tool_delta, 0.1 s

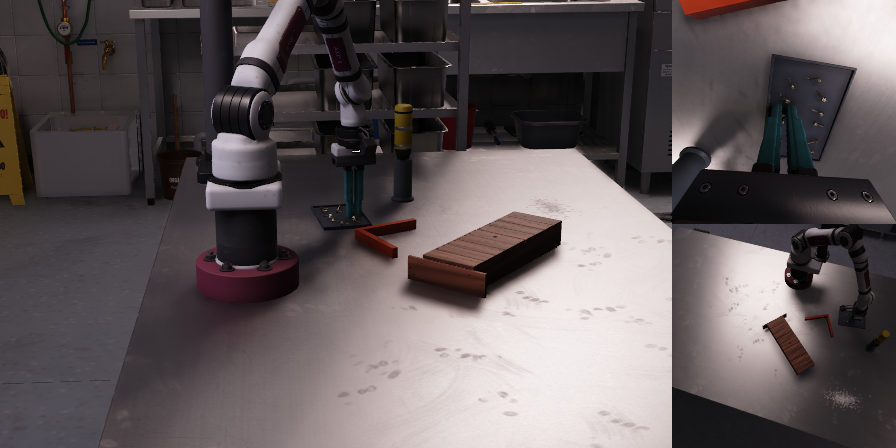R 31 606 1995, 0 100 0, -97 0 -26, 6. Camera 621, 0 30 95, 100 1 0

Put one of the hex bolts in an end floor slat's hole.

R505500481500502500495
